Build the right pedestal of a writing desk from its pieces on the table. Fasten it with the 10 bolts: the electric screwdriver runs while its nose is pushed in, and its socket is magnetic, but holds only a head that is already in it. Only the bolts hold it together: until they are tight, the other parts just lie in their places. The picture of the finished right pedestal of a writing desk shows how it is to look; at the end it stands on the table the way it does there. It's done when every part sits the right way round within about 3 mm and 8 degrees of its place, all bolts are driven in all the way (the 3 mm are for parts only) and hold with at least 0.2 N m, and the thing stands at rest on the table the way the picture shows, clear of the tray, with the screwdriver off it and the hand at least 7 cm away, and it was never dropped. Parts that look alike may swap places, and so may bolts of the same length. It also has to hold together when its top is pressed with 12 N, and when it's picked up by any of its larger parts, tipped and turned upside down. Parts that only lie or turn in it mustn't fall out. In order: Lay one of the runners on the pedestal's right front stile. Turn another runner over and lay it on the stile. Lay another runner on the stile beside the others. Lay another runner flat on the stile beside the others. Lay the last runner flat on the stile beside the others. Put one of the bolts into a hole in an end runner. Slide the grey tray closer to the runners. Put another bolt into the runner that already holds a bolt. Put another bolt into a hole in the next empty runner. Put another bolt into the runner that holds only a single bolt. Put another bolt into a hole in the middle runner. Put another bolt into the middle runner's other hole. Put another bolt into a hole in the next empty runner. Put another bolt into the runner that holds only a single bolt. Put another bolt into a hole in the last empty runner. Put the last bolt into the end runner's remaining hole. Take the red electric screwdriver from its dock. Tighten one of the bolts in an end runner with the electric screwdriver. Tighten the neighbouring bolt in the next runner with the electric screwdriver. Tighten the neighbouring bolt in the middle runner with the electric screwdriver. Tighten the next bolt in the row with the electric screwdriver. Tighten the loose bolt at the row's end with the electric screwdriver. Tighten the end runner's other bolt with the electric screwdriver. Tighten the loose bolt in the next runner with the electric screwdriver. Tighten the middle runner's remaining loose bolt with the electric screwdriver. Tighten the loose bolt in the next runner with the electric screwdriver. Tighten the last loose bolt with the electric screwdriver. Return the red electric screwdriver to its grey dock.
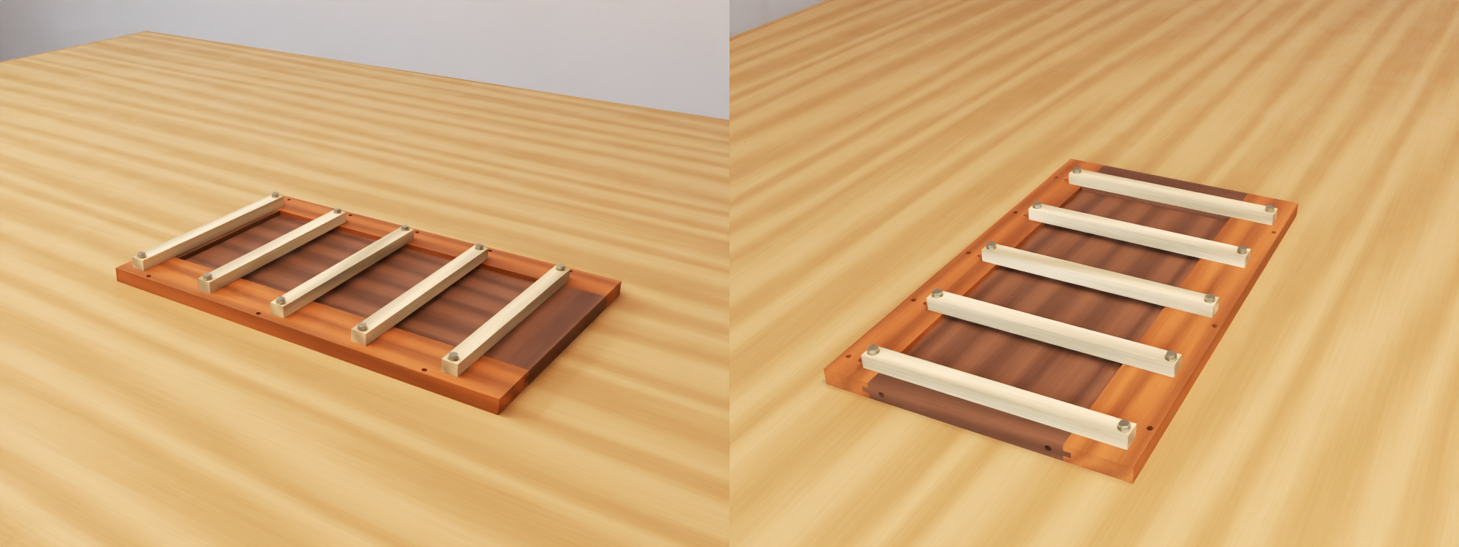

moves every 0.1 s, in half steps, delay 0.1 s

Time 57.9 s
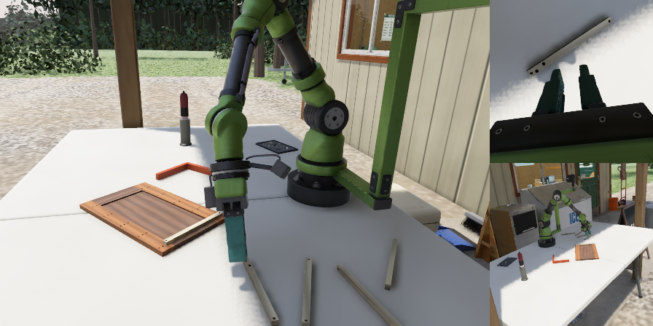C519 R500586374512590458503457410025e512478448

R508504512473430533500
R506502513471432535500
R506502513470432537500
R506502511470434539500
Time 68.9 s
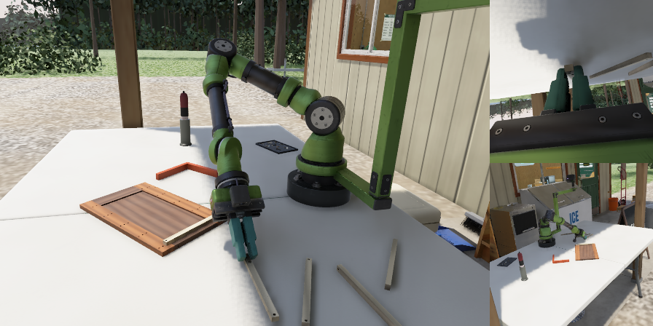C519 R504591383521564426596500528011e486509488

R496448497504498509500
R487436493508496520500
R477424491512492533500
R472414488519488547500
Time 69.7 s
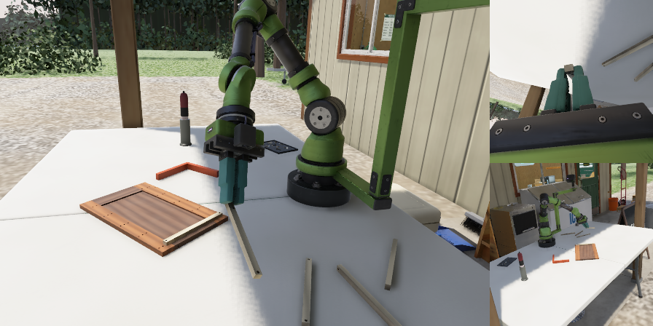C519 R496561380495582443584535542011e512478481

R464454489539480559500
R462476488544478558500e552474425
R462490488544480556500
R464500489545482552500
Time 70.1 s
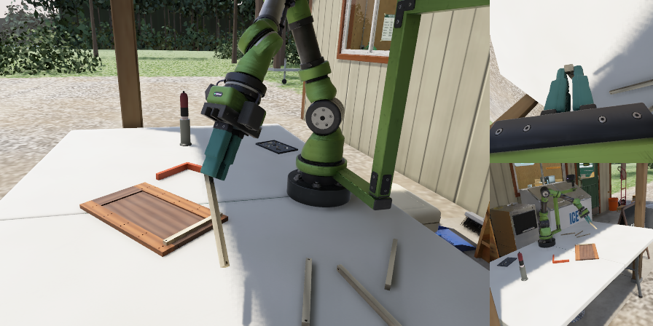C519 R488551378464587465556550566011e527469466

R465506491546484548500
R463514491550484547500
R459522492556482548500
R461528490558484546500
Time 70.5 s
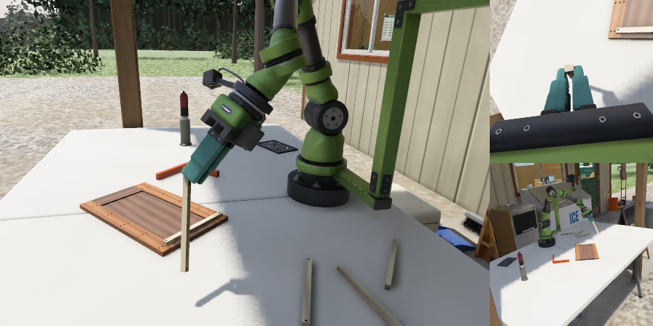C519 R480551375437577488530538587011e525471451

R465532489555488541500
R473532491546492534500
R481532494532494523500e487538442
R491526496518496512500
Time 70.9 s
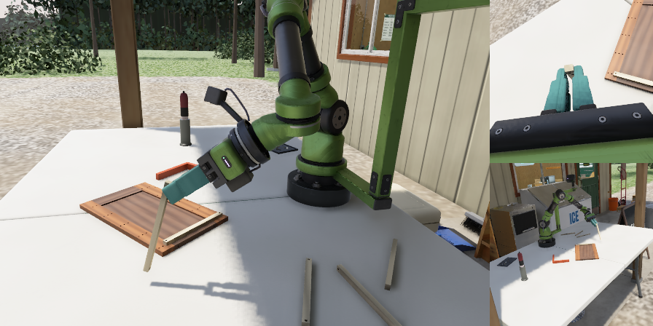C519 R472557373417555508514507599011e520480432

R496518499
R500510500
R500506500
hold
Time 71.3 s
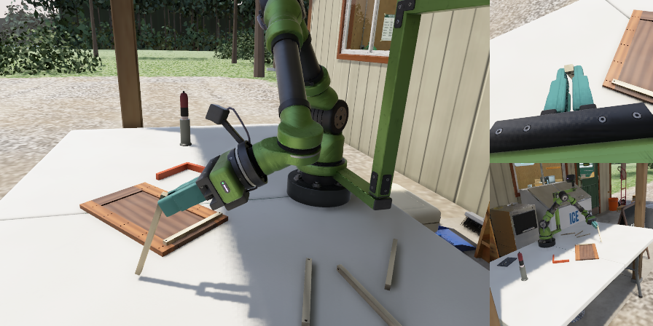C519 R471561373414550510512500599011e519484427

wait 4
R500500500500500500508
R502506500
R502512500
R515516499500500492500
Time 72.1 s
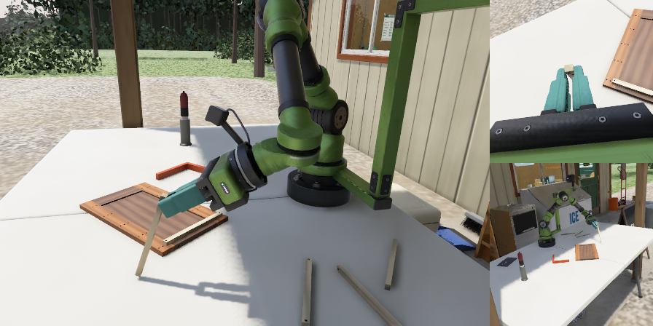C519 R471562373414550510512500599011e518484427

R531516496498500479500
R544518494496500471500
R546522493496500467500
R546524493496500467500
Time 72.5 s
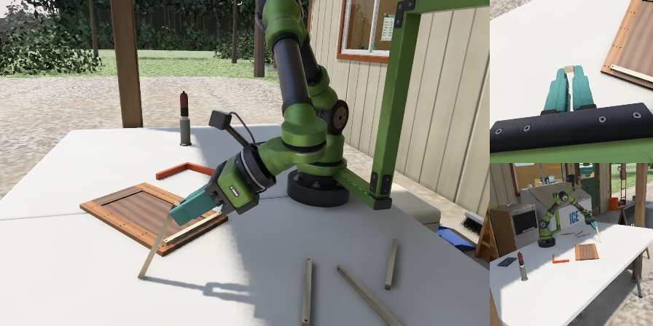C519 R477566372421561509512500599011e518483428

R544526496496500467500e478504516
R542528496496500467500
R540532496496500467500
R536534495496500467500
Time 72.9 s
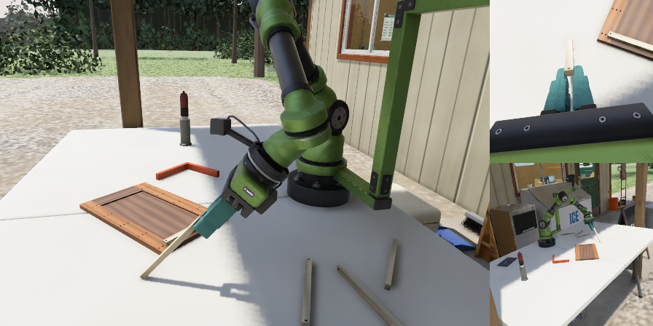C519 R486571371438578508512499599011e514484431

R533536496496500467500
R531536498494502466500
R529538498494502466500
R525538497496500469500
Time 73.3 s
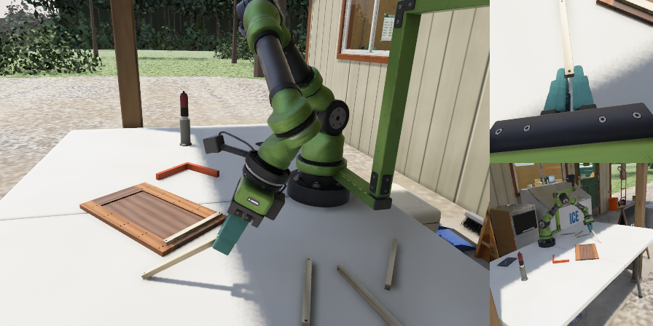C519 R494579370459591505512499599011e508487434

R523540496496500469500e455536511
R519542496494500466500
R517540497494500466500
R513542498496500469500
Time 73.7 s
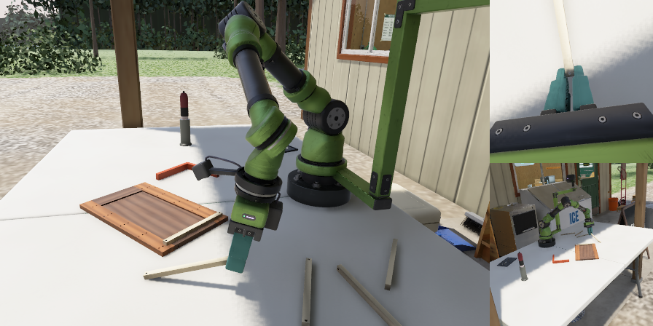C519 R499587370482598503512500599011e499495436

R510544500496500469500
R506532501497500475500
R502514500
hold
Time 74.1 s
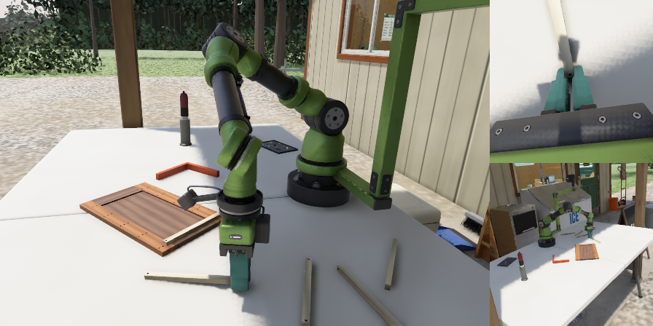C519 R501596370504600500512500599011e491504439

hold
R500500500
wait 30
R500500500500500500515
hold
hold
hold
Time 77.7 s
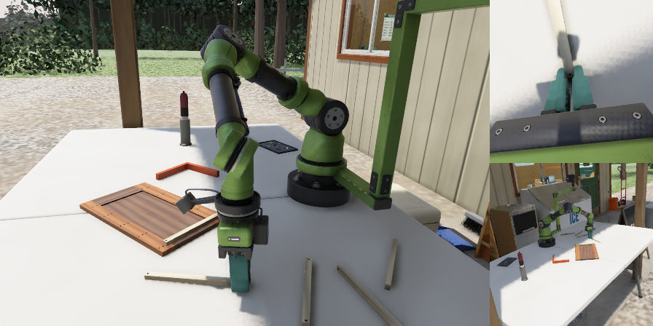C519 R501596369505600500512500599011e490504439

hold
hold
R500498500
R500494500
R498490500500508500500
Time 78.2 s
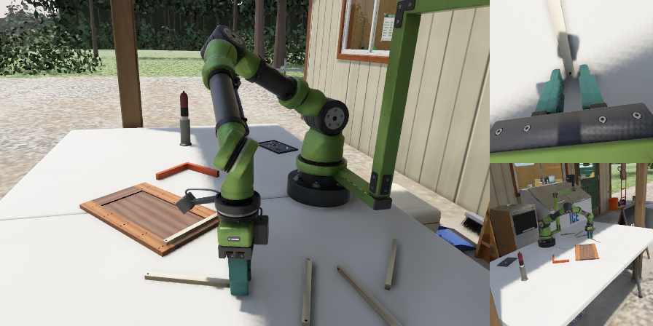C519 R501596369505600500512500599026e490504439

R494488501500524500500
R492488500502542500500
R489492502504558501500e504494503
R489496502504572501500
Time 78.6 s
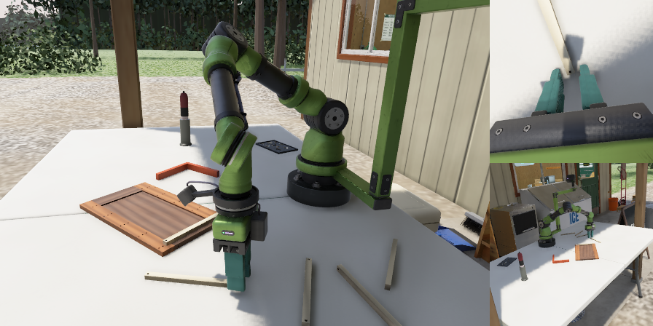C519 R500594370505600499529499596026e491502440

R487498502504580501500
R488498500504582501500
R488498500504582501500
R487500502502582500500e504494499
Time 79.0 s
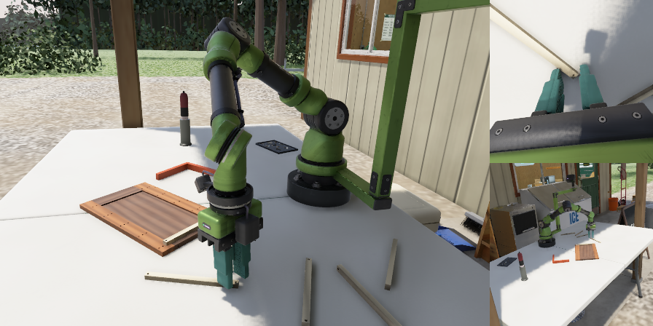C519 R498593370504600500576497565026e493500439

R485500503502582500500
R485500503504582501500
R487500502504582501500e507492495
R487500502502582502500
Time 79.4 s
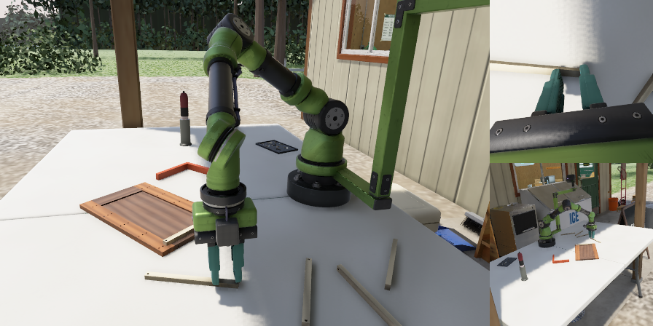C519 R495593370503600500599497510026e494498439

R487498502502582502500
R488498500502582500500
R487500502502584500500e507494497
R487500504502584502500
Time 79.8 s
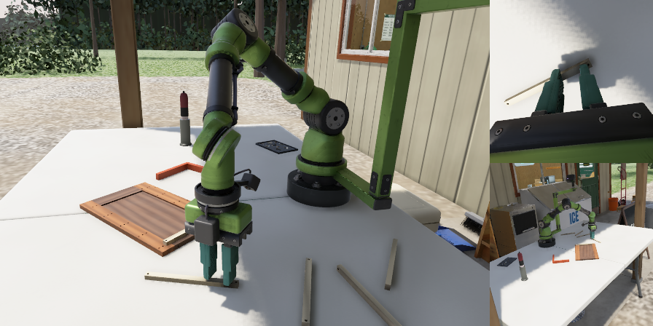C519 R492593370502600500587498451026e497496438

R487498502502582502500
R487498502500582500500
R487500502500582500500e507494497
R487502502502576502500
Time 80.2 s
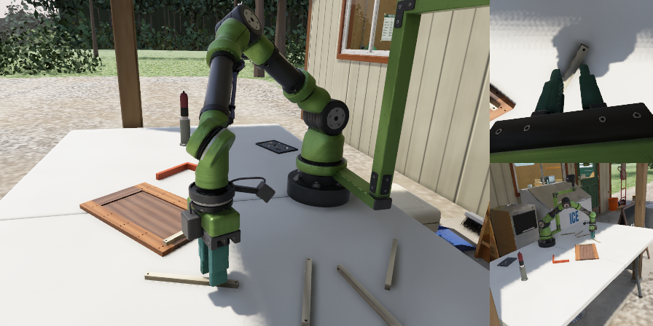C519 R490592371501600500542500409026e499494437

R489502502502566502500
R492502500500550500500
R494504501500532500500
R498504502500516500500
